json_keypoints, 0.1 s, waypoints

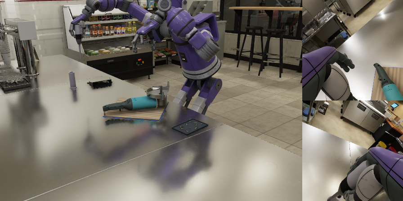R 596 -377 359, 4 0 -100, 92 -40 4, 29, tips 15 24 124, 24 68 126, 6 69 125, -10 44 56. L 508 229 338, 1 -1 -100, -98 18 -1, 80, tips 15 1 124, 24 -94 126, 7 -95 125, -10 -40 66. Base. Camera 1288 1360 572, -55 -76 -34, -81 59 -2
{"right": {"points": [591.2, -376.5, 478.8, 573.1, -367.2, 358.0, 618.4, -386.8, 359.8], "thumb": [14.6, 24.2, 124.2], "index": [24.2, 68.1, 125.6], "middle": [6.0, 68.9, 124.6], "ring": [-9.8, 43.6, 55.5]}, "left": {"points": [507.1, 229.8, 458.5, 458.4, 237.9, 338.1, 557.2, 220.1, 338.8], "thumb": [14.8, 0.8, 124.5], "index": [23.9, -94.3, 125.6], "middle": [6.7, -94.7, 125.5], "ring": [-9.8, -40.4, 65.8]}, "base": [0.0, 0.0, 0.000]}

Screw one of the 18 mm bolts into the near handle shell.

{"right": {"points": [589.8, -376.0, 481.3, 578.5, -369.6, 360.7, 611.1, -383.6, 362.2], "thumb": [16.7, 53.1, 114.3], "index": [21.5, 50.4, 119.8], "middle": [6.3, 57.0, 119.5]}, "left": {"points": [506.9, 230.0, 458.9, 457.7, 238.0, 338.6, 557.1, 220.3, 339.2], "thumb": [14.9, 1.2, 124.4], "index": [23.9, -94.7, 125.6], "middle": [6.7, -95.5, 125.3], "ring": [-9.9, -40.3, 65.2]}, "base": [-3.6, 19.9, 0.001]}
